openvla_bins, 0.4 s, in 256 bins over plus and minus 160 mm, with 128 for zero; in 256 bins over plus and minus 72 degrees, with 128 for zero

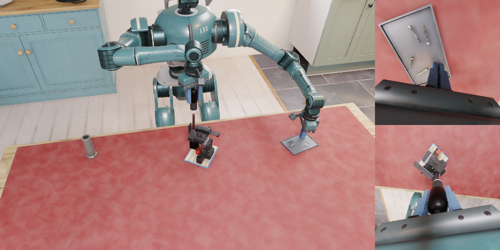R 25 -106 1203, 1 74 67, -87 34 -36, 34. L 547 52 1431, 0 73 68, 9 -68 73, 3. Base. Camera 1029, -1 -74 -68

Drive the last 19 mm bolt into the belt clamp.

128 131 131 128 128 128 0 128 128 128 128 128 128 13 128 128 128
